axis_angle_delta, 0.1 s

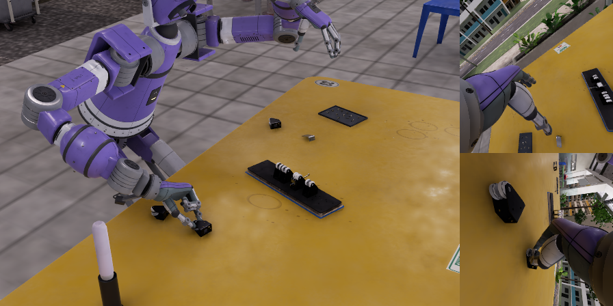R 490 -403 23, 70 -3 -71, 3 100 -1, 5, tips 15 33 124, 15 61 125, 7 45 63, -10 43 56. L 572 108 341, 0 0 -100, -100 0 0, 96, tips 15 12 123, 21 -106 124, 4 -106 125, -13 -107 122. Base. Camera 1266 -1398 905, -49 73 -48, 84 54 -3

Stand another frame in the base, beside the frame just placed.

right position: 0.0 0.0 0.9; gripper: 0.0; thumb: 0.1 0.7 -0.2; index: 0.1 -0.7 -0.2; middle: 0.0 0.0 0.0; ring: 0.0 0.0 0.0
